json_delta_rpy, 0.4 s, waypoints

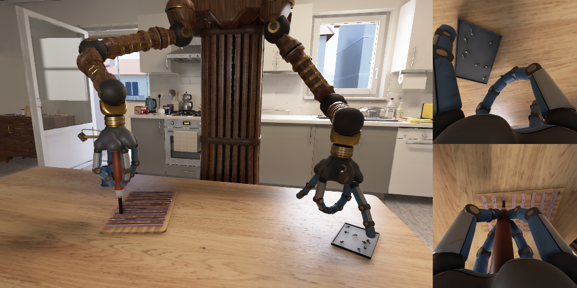R 691 -231 130, 0 1 -100, -83 56 1, 22, tips 0 -24 177, 20 -1 178, 1 17 178, -20 3 177. L 613 431 56, 6 -9 -99, 61 -79 10, 0, tips 0 7 162, 126 0 172, 0 -8 162, -129 0 171. Base. Camera 1362 241 408, -96 -21 -20, -22 98 1

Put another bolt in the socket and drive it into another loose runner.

{"right": {"position": {"x": -1.5, "y": -0.9, "z": -16.6}, "rotation": {"roll": 0.3, "pitch": 0.2, "yaw": -0.1}, "grip": 0.03, "thumb": {"thumb_x": 0.0, "thumb_y": 27.9, "thumb_z": -17.0}, "index": {"index_x": -41.8, "index_y": 1.6, "index_z": -30.9}, "middle": {"middle_x": -1.5, "middle_y": -39.1, "middle_z": -30.0}, "ring": {"ring_x": 37.1, "ring_y": -3.4, "ring_z": -26.9}}, "left": {"position": {"x": 3.6, "y": -42.0, "z": 11.1}, "rotation": {"roll": -4.8, "pitch": -2.8, "yaw": -15.6}, "thumb": {"thumb_x": 0.0, "thumb_y": -2.2, "thumb_z": -1.6}, "index": {"index_x": 0.8, "index_y": 0.0, "index_z": -0.3}, "middle": {"middle_x": 0.0, "middle_y": 3.6, "middle_z": -2.6}, "ring": {"ring_x": -5.6, "ring_y": -0.1, "ring_z": -4.3}}, "base": {"forward": -0.2, "left": 0.1, "turn_left": 0.0}}
